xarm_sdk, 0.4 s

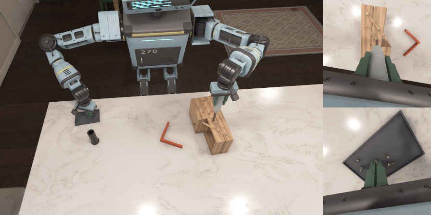R 321 -440 15, 0 0 -100, -35 -94 0, 2. L 523 259 318, 0 0 -100, 0 -100 0, 32. Base. Camera 1159 -60 1166, -60 4 -80, 8 100 -1
right.set_servo_cartesian([321.4, -439.8, 15.0, 180.0, -0.3, -20.3])
right.set_gripper_position(13)
left.set_servo_cartesian([523.1, 258.6, 318.3, 179.7, -0.2, -0.2])
left.set_gripper_position(250)
base.move(0.0, 0.0, 0.0)

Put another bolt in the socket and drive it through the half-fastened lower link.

right.set_servo_cartesian([321.1, -439.9, 13.1, 180.0, -0.3, -20.3])
right.set_gripper_position(2)
left.set_servo_cartesian([522.9, 257.5, 312.6, 179.4, 0.0, -0.2])
left.set_gripper_position(9)
base.move(-0.1, -0.1, 0.0)
